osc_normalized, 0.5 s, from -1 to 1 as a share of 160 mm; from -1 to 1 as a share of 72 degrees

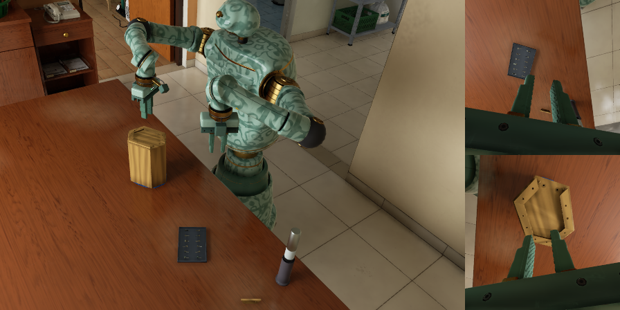R 495 -5 300, 1 0 -100, 86 51 0, 24. L 429 332 342, 0 0 -100, -87 49 0, 24. Base. Camera 1064 1143 1133, -51 -59 -62, -80 60 9

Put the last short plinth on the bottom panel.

[0.000, 0.000, 0.000, 0.000, 0.000, 0.000, 0.57, 0.000, -0.003, 0.001, 0.000, 0.000, 0.000, 0.56, 0.009, 0.090, 0.005]
